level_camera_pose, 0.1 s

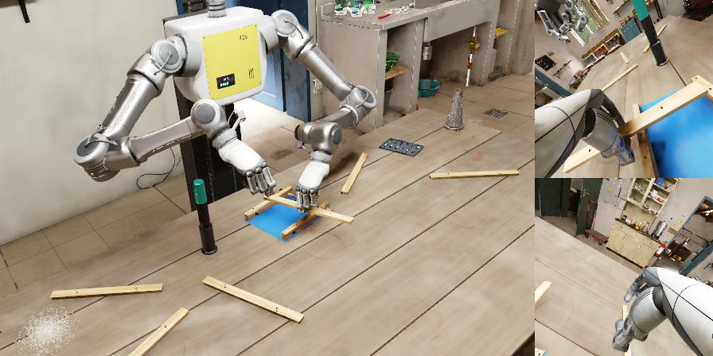R -60 626 1017, 18 98 4, 63 -9 -77, 22, tips 15 24 122, 17 77 124, 7 47 80, -11 44 71. L 62 808 1195, -2 100 -5, 49 6 87, 9, tips 17 -33 121, 18 -68 123, 7 -49 68, -11 -46 60. Base. Camera 876, -4 50 87, 100 7 0
R485657504518598504563491423022t500500500i500500500m500500500r500500500 L515702549498600495549506587009t500500500i500500500m500500500r500500500 B500500500

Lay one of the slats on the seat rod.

R474651499511599504574494433022t500500501 L504702552497600495556506583000t500488496i502512495r500501500
